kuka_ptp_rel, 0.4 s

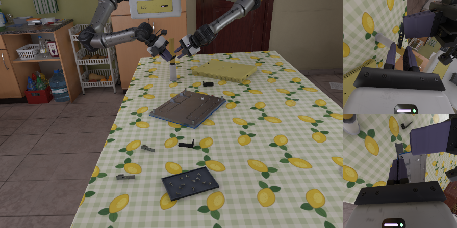R joints 53 19 -72 104 69 -63 96, 436 87 172, -3 64 -76, 39 71 58, 1. L joints 82 50 -109 104 139 -54 -4, 415 145 186, -39 -71 -59, -29 -51 81, 21. Torso joints 370. Base. Camera 1802 193 571, -88 -7 -47, -5 100 -6

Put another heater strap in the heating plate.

R: GRIP(0.0)
L: PTP_REL {A1 -1.26, A2 -1.40, A3 -0.25, A4 0.64, A5 -1.16, A6 2.38, A7 0.87}
